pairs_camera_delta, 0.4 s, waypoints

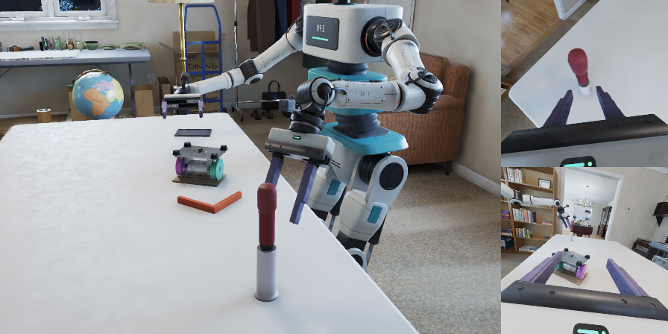R -231 -181 1656, 13 42 -90, -99 5 -12, 112. L 57 91 953, -30 94 -18, -85 -18 49, 58. Base. Camera 572, 0 -94 -34

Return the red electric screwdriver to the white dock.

R: position x=+0 y=+0 z=+0 | L: position x=+11 y=-12 z=+15 rotation rx=+0.4 ry=+0.1 rz=-0.1 | base forward=+0 left=+0 turn_left=+0.0
